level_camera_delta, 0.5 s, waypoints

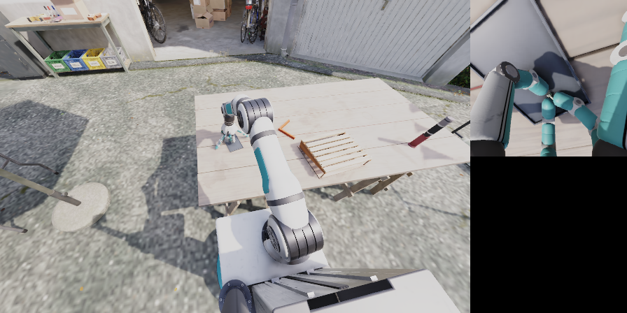R -34 810 716, 1 100 0, -46 0 89, 13, tips 0 -14 133, 113 -37 129, 8 12 132, -9 12 133, -113 -37 129. Base. Head -11 55. Camera 1573, 0 82 58, 100 0 0

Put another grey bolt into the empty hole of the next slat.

R500491501500499500501t500500500i500500500m501500500r500501500l500500500 B500500500
